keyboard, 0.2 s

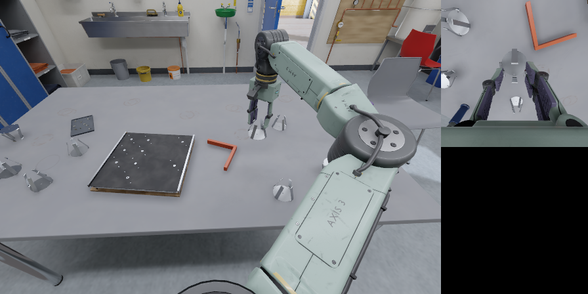R 138 389 572, 0 100 0, -77 0 64, 42. Base. Camera 555, 0 67 74, 100 0 0

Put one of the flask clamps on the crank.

> a36 s7 e8 x6
